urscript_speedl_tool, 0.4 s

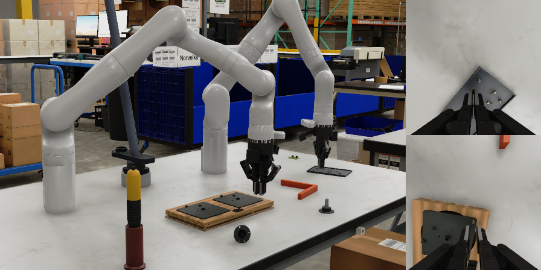R 172 446 1603, 0 100 0, 81 0 -58, 11. L 450 474 2049, 0 100 0, -14 0 99, 2. Camera 1275, 0 18 98, 100 -1 0

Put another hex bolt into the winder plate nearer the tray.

speedl(in_tool([0.055, -0.015, -0.091, 0.04, 0.32, -0.05]), a=5) # right
rq_move(222) # right
speedl(in_tool([0.105, -0.107, -0.089, 0.21, 0.20, -0.41]), a=5) # left
rq_move(255) # left
